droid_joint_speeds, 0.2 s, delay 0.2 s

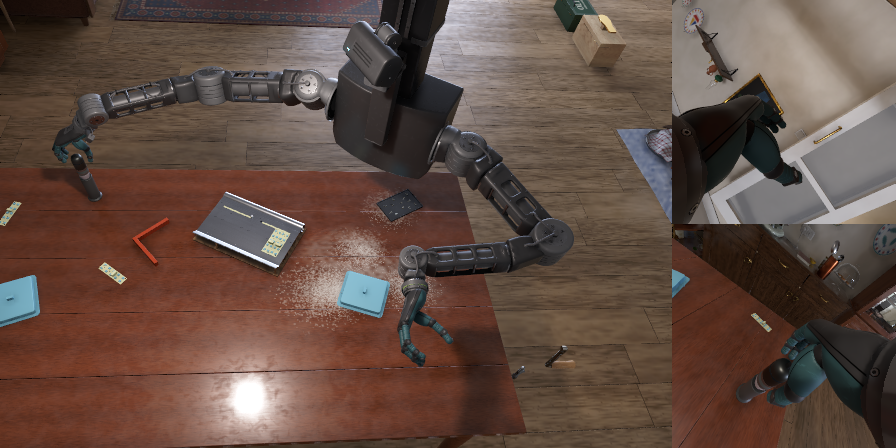R joints 53 73 -44 43 57 -56 29, 486 -858 191, -1 -1 -100, 53 -85 1, 64, tips 15 7 125, 21 87 125, 4 86 126, -12 87 121. L joints 80 67 -92 125 -10 -86 7, 577 390 352, 42 91 0, -91 42 0, 75, tips 15 -2 125, 21 -92 126, 4 -92 125, -12 -92 122. Torso joints 412. Base. Camera 1118 331 1419, -55 -23 -80, -48 87 8

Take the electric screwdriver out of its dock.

[0.00, -0.02, 0.00, -0.03, 0.00, 0.02, -0.01, 0.37, 0.000, -0.044, 0.003, 0.004, 0.024, -0.004, 0.000, 0.011, -0.001, 0.000, 0.000, 0.000, 0.00, 0.00, 0.00, 0.00, 0.00, 0.00, 0.00, 0.22, 0.000, 0.000, 0.000, 0.000, 0.000, 0.000, 0.000, 0.000, 0.000, 0.000, 0.000, 0.000, 0.000, 0.000, 0.000, 0.00]
